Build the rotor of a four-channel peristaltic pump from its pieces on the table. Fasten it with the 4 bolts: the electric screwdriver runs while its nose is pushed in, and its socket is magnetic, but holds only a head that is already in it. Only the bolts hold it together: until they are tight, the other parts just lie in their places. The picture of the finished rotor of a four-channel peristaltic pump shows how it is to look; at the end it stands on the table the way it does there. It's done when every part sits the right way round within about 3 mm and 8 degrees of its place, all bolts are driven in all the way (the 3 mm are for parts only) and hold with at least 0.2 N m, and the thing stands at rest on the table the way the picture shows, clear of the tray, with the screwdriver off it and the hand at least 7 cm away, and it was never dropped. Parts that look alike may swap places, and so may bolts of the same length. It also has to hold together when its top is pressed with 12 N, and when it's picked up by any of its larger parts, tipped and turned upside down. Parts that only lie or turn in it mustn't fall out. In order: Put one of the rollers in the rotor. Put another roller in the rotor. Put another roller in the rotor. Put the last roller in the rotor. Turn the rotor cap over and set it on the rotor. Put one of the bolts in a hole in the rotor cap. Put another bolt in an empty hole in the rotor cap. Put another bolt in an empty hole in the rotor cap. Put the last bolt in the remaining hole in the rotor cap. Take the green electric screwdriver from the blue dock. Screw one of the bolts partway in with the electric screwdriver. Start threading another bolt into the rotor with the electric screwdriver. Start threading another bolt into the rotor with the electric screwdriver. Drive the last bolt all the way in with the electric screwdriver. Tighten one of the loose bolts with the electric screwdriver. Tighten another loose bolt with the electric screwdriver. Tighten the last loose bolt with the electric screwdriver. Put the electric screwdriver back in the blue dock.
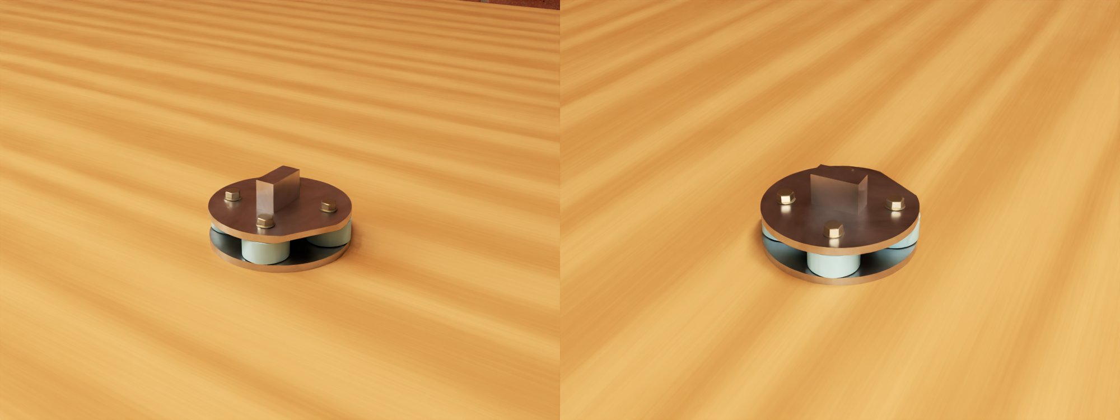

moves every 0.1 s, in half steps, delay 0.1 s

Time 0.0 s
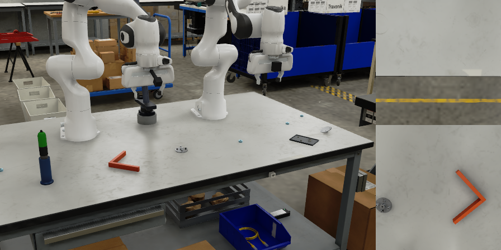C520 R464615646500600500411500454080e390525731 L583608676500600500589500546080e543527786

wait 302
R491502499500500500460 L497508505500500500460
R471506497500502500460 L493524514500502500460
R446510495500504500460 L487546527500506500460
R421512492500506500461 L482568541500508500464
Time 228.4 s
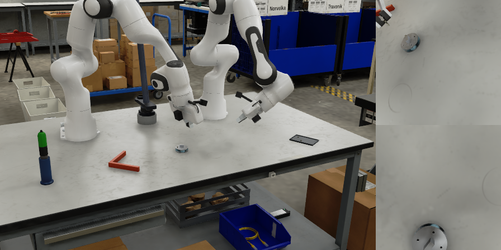C520 R504662689521597512558498418006e414535711 L559661705424564493526541588011e550535768

R493514493499466504500 L565512518482520473500
R491516492502466504500 L564514519484520474500
R490516493503464502500 L566514520484522474500
R493514493502464501500 L567514519484524474500
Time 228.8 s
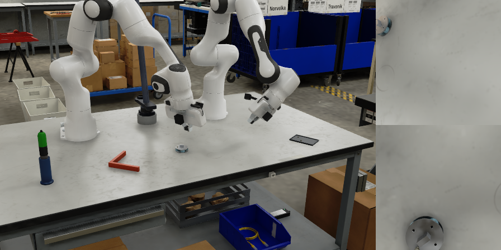C520 R502665687515597517577499436006e415536707 L573663709436576494546545576011e551534771

R493514493501466503500 L565512518486524474500
R493514493503466502500 L566512516488524475500
R493514493504466501500 L566512516488524475500
R493516493504466501500 L568512517488524475500
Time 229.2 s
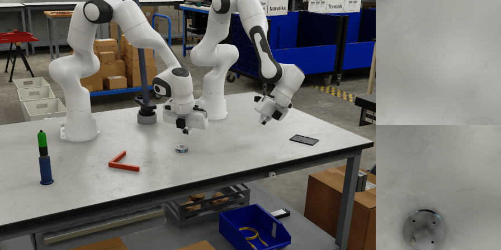C520 R500668686508597522591501460006e417538704 L587666713450586496567542561011e553534771

R494514491504466501500 L565512518488526475500
R494514494504464501500 L565514518491526474500
R493514496506464499500 L565514518492526476500
R493514496506466499500e509512487 L565512518492526476500
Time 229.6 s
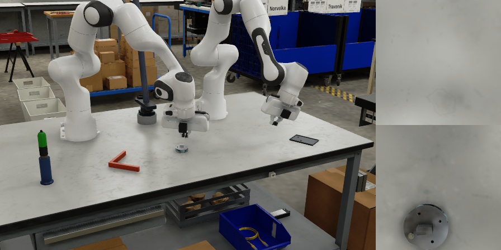C520 R499671684501596526599502486006e418541700 L601668717466594497584532543011e555535771

R493516493508468498500 L567512519494526474500
R494516494508466498500 L569514520495528475500
R493518493508468498500 L571516519497528476500
R494520494507474497500 L574518519497528476500e512518479
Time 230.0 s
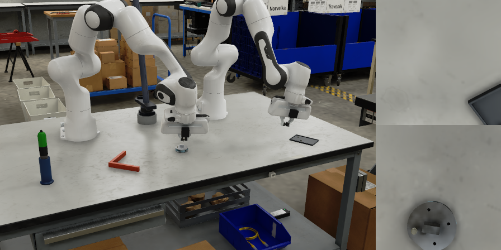C520 R497675683495595531599501512006e420544696 L616671722482598498596518523011e557536769

R494522494504480498500 L570520518498526477500
R495522497503490499500 L559524516501522481500
R497520498 L549528514501516484500
R498512499500500500500 L527530506500510490500
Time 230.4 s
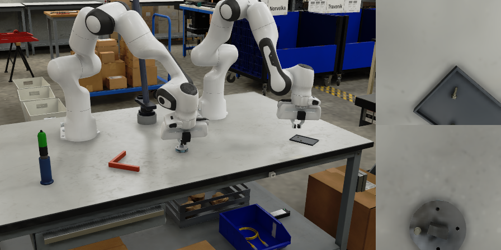C520 R496679682492594534597500524006e422547692 L630675726497600500600503505011e561540765

R500504500 L509526504
L500516500
hold
hold
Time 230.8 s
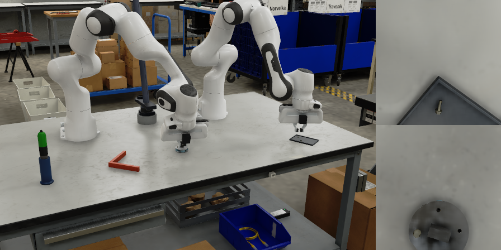C520 R496680682492594533597500524006e422548692 L633680726500600500600500502011e564544762

hold
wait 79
R500502500 L500506500
R501508498498498499500 L500518500
R501510498497496498500 L500526500
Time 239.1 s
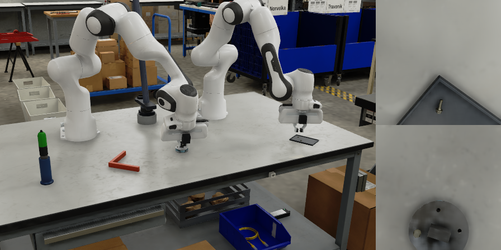C520 R496680682492594533597500524006e422548692 L632680726500600500600500502011e564544762

R500508500 L500526500
R500506500 L503520499
L502518501
R500502500 L500512500
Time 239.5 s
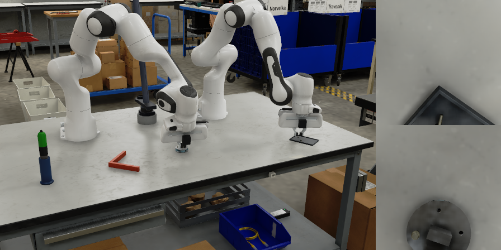C520 R496682682492594532597499526006e423549691 L632685726500600500600500502011e566547759

R502502501 L502510501
hold
R500502500 L500504500500500500489
R500502500
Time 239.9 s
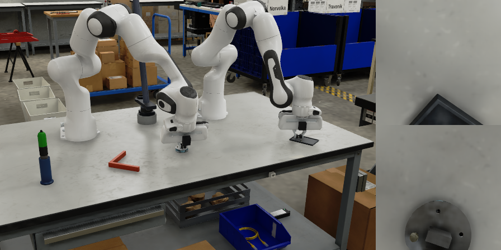C520 R497683682492594532597499526006e423549691 L633688727500600500600500502011e568549758

R500504500 L500500500
R500504500
R500504500
hold
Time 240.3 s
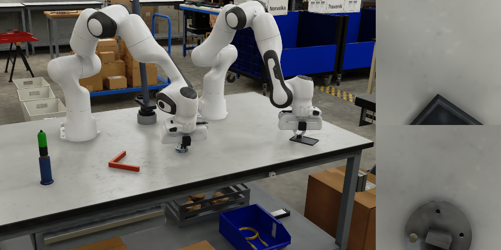C520 R497683682492595532597499526006e424550691 L633688726500600500600500502006e568549758

R500502500
hold
hold
hold
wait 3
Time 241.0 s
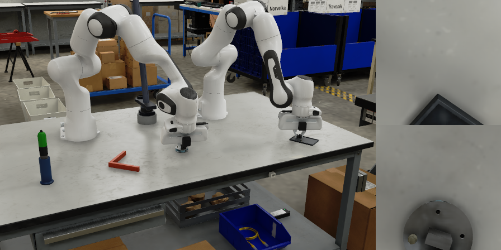C520 R497684682492595532597499526006e424550691 L633688726500600500600500502006e568549758

hold
hold
hold
hold
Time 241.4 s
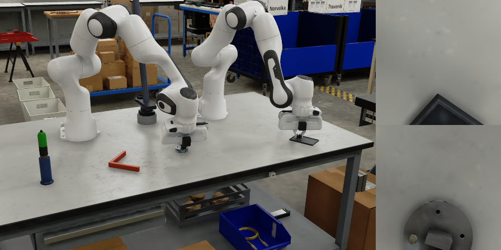C520 R497684682492595532597499526006e424550691 L633688726500600500600500502006e568549758

hold
hold
hold
hold
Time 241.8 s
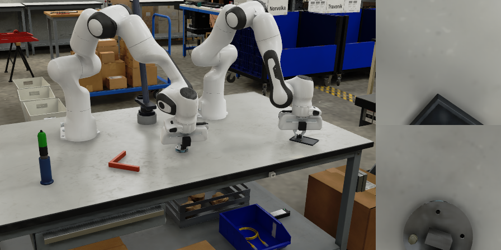C520 R497684682492595532597499526006e424550691 L633688726500600500600500502006e568549758

hold
hold
hold
hold
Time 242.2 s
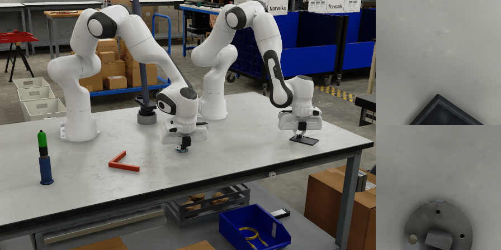C520 R497684682492595532597499526006e424550691 L633688726500600500600500502006e568549758

hold
hold
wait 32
L500498500
L499488497
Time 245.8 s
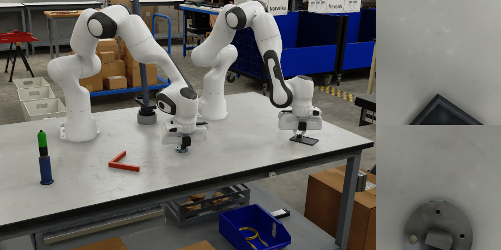C520 R497684682492595532597499526006e424550691 L633688726500600500600500502006e568549758

L500478493
L501482484
L502494479
L502504479
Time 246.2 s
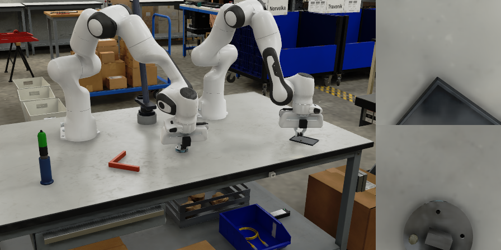C520 R497684682492594532597499525006e424550691 L633684724500600500600500502006e566547759

L503512488
L501516496
L502514497
L502506497
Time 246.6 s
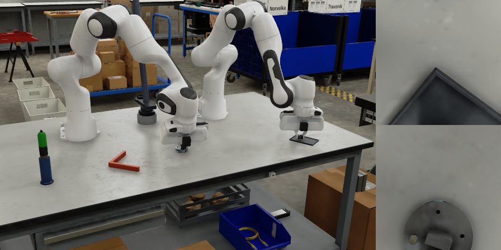C520 R497684682492595532597499526006e424550691 L633687722500600500600500502006e567549757

L500504500500500500514
L500500500500500500505
hold
hold
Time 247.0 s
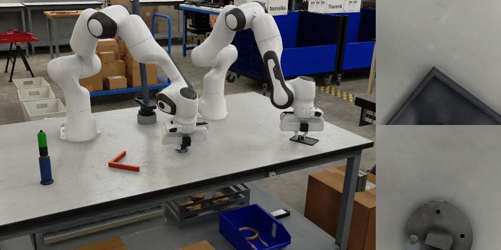C520 R497684682492595532597499525006e424550691 L633687721500600500600500502016e567550757

hold
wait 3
L500498500
L501486503
L501474506501504498500
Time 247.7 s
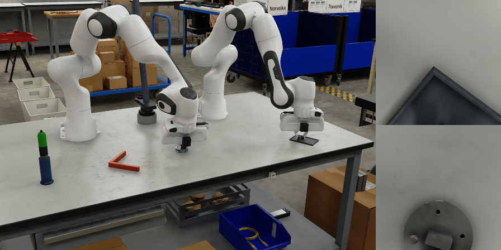C520 R497684682492595532597499526006e424550691 L633687721500600500600500502011e567550757

L503468514504512498500
L503470521507520500503
L503478524507522500500
L503486517506518499500
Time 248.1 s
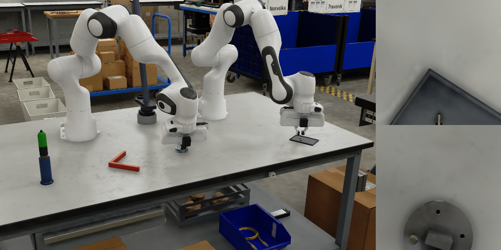C520 R497684682492594532597499525006e424550691 L634681724501600503600500494011e565546760

L500494510504510501497
L499498504502504501500
hold
L500500500
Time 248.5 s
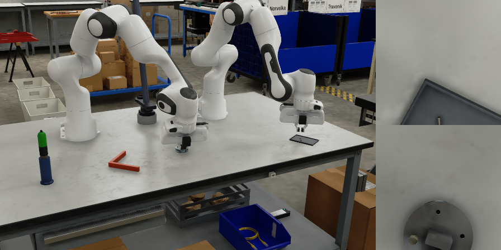C520 R497684682492595532597499526006e424550691 L634679727501600505599500484007e564544761

hold
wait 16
L500502500500498500500
L502512501500496500500
L502524501500492500500
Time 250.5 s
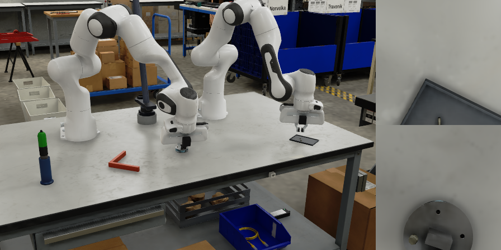C520 R497684682492595532597499526006e424550691 L634680727501600505599500485007e564544761

L502526501500490500500
L501522498500492500500
L501518498
L498518499e502512487
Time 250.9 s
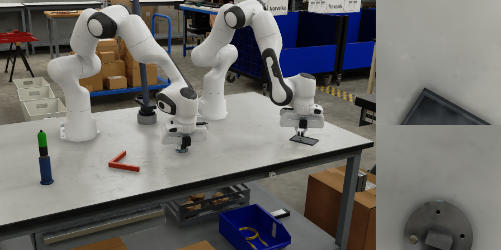C520 R497684682492595532597499526006e424550691 L634685727500600505600500491007e566548759

L499514502
L497510501
hold
L500502500
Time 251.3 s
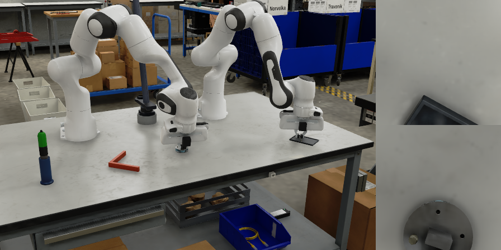C520 R497684682492595532597499526006e424550691 L634688727500600505600500491007e567550757

L502500501500500500493
hold
hold
hold
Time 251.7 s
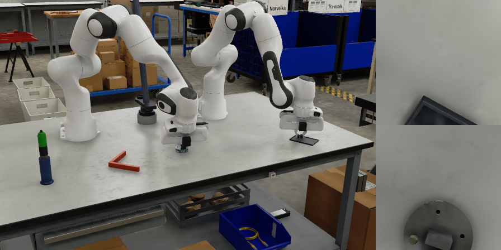C520 R497684682492595532597499526006e424550691 L634688727500600505600500491002e567550757

hold
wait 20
R500500500500500500515 L498492499
R500500500500500500505 L496472499
L482454498498502503500
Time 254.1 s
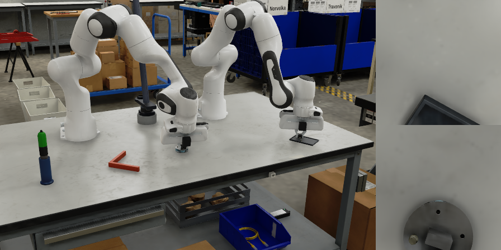C520 R497684682492594532597499526006e424550691 L634686727500600505600500491002e567549757

L453446490494508508500
R500492500 L426450484492514516500
R499474502 L412460479487518523500
R501458503499504502500 L411470478485520526500
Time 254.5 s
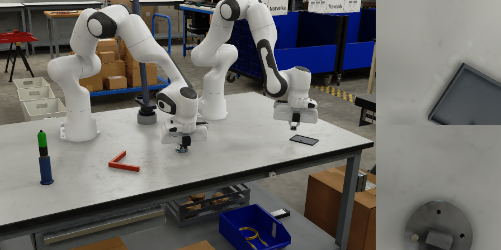C520 R497683682492594532597499526011e424550691 L623676724493600500598507484002e561540765

R503454502497512501500 L409476477482520527500
R507458504497520501505 L408478476482522527500
R507462504496528502500 L409482477479522527500
R506466506494532501500 L410482480479520527500
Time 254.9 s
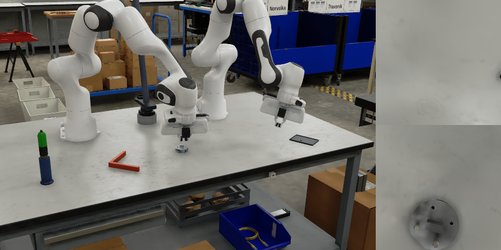C520 R497674683495595531599500515012e419544695 L603671719474596490592521467002e558534773

R506468506496534499497 L410484480478520526500
R504470508496536499500 L408484479476520525500
R504470508497536501500 L408484476476520525500
R506470509497536501500 L408484476474518524500
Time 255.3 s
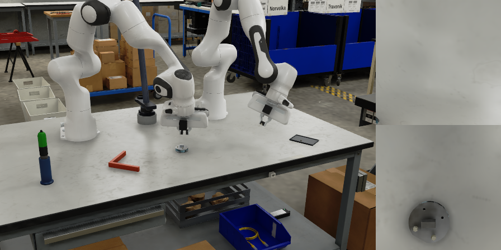C520 R498667684503596527599500488013e416539700 L584667715456587480581529449002e555532778

R507472507498536499500 L409484474474518524500
R508472510498534499500 L408482476473518523500
R507470507498534499500 L408482479473516523500
R507470507499536497500 L409482482471514521500
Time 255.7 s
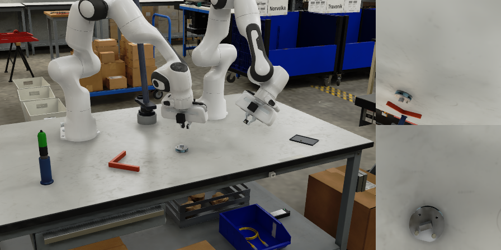C520 R500660686511596524592500462013e412536704 L564664709440575471568529433002e552530779

R507470507501536498500 L408482479469514520500
R508472510501534498500 L408482479469514520500
R506472509502534497500 L411484478469514520500
R506474509502536497500 L411486478469512520500
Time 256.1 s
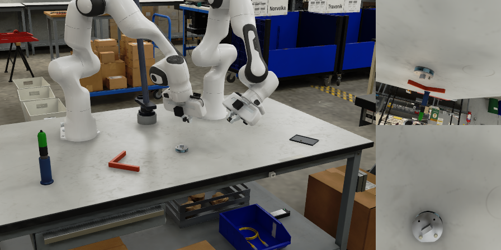C520 R501654688518596521579498438013e408532709 L545660705427558464557522421002e549530779

R507472507502536497500 L410488480467510521500
R509474508505534496500 L411488478468508519500
R510474510505534496500 L411490474468508519500
R511478512505530496500 L415492472472506517500e491518463
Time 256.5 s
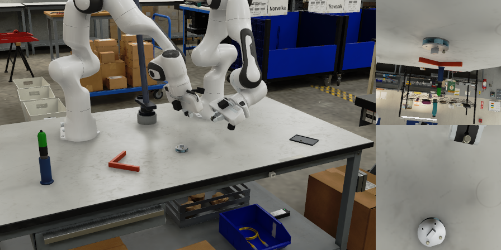C520 R503648689526595518559499419013e405530713 L526657700418539458549509413002e549532775

R513484513504522498500 L425500476479504513500
R514496512503514499500 L440502479487502508500
R512510511501506498500 L459504482
R508516506 L475504488
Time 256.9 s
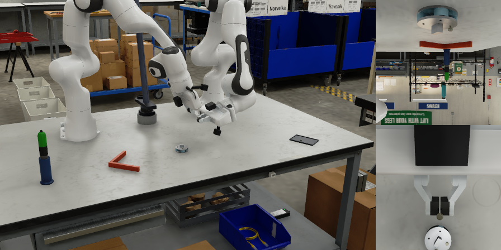C520 R506646692530594516546500411013e404529715 L512657695414527456545500411002e547535768

R503512502
L497502498
hold
hold
hold
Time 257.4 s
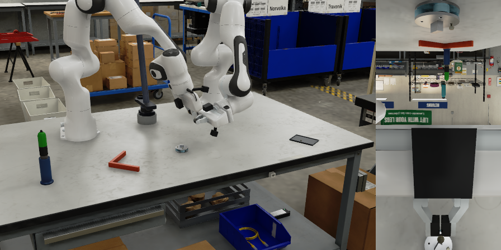C520 R506648693531594516546500411013e405530714 L509657694414526456546500411002e546536766

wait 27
R504510501
R509520501
R509524504
R508520503
R506516502
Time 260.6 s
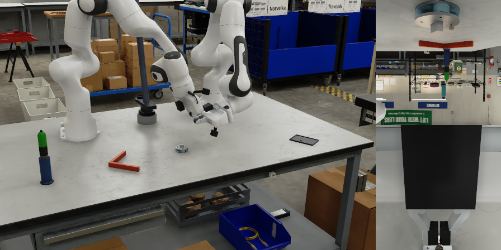C520 R508651693531594516546500411013e408532712 L509657694414527456546500411002e546536766

R504512501
hold
hold
hold
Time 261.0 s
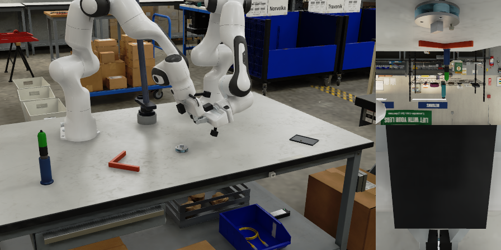C520 R509654693531594516546500411013e410533711 L509657694414527456546500411002e546536766

R500500500500500500487
hold
hold
hold
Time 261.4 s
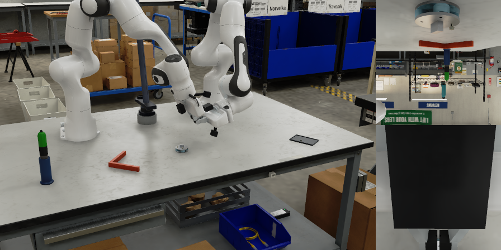C520 R509654693531594516546500411006e410533711 L509657694414526456546500411002e546536766

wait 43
L500500500500500500514
L500500500500500500508
hold
hold
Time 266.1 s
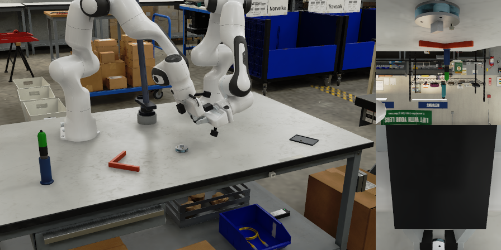C520 R509654693531594516546500411006e410533711 L509657694414526456546500411015e546536766

hold
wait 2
L513496506
L529492515
L555490523502498497500
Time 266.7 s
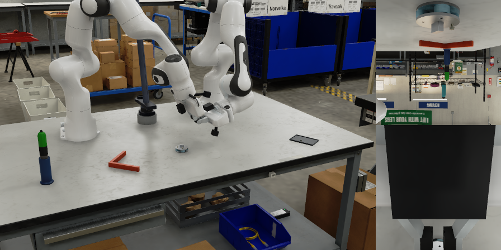C520 R509654693531594516546500411006e410533711 L511657695414527456546500411010e547535766

L576494527509498494504
R497504501499504502500 L589498526516498491500
R490508500501510503500 L591506523523496487500
R486514500501518506500 L590510520528494483497
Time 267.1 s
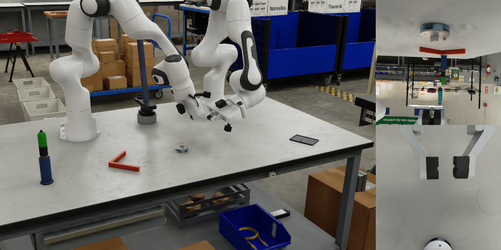C520 R508654693530594515544500410006e410533711 L527656700416534457547505412014e549533772

R487516498500526507500 L588512516530492481500
R487518501499532509500 L588514513530490481500
R488516499500534507500 L587514511530490481500
R489514498500536507500 L588514509528488480500
